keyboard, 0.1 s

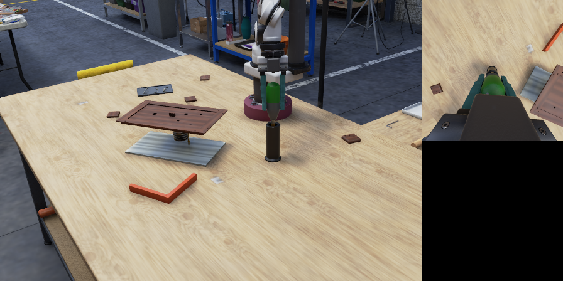R 144 497 1181, -1 98 -21, -100 0 6, 37. Camera 667, -3 45 89, 100 6 0

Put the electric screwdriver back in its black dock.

> a1 f2 w1 x37
